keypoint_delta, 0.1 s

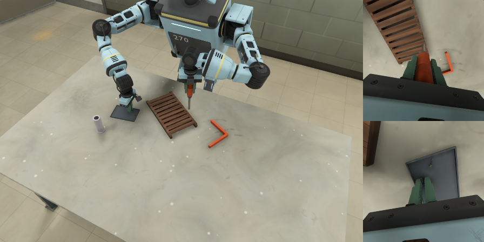R -300 1102 1024, -1 100 1, -33 0 -95, 8. L 43 903 971, 0 100 -1, 100 0 -2, 30. Base. Camera 1118, 0 76 65, 100 0 0

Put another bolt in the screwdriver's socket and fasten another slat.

R500503500501499505498499497 L500500500470499500529499499 B500500500
